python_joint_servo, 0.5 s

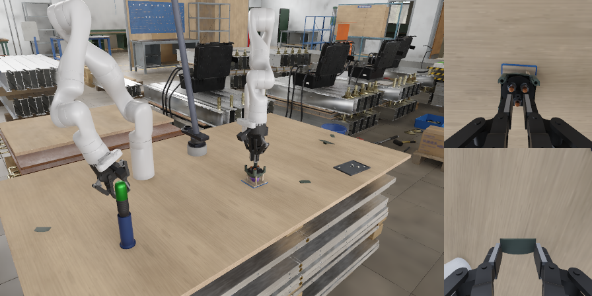R joints -74 33 -26 118 0 49 63, 275 -518 97, 0 37 -93, 24 -90 -36, 43. L joints 43 33 0 98 -1 47 48, 404 2 124, 1 -4 -100, -100 -1 -1, 15. Camera 1219 -855 645, -71 59 -38, 64 77 1
right.servo_j([-1.287, 0.571, -0.455, 2.064, -0.007, 0.850, 1.104])
right.gripper.move(0.043)
left.servo_j([0.745, 0.575, -0.001, 1.715, -0.025, 0.820, 0.837])
left.gripper.move(0.015)

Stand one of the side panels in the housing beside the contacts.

right.servo_j([-1.349, 0.606, -0.711, 2.236, -0.066, 0.784, 1.443])
right.gripper.move(0.034)
left.servo_j([0.694, 0.534, -0.010, 1.755, -0.276, 0.713, 0.592])
left.gripper.move(0.014)
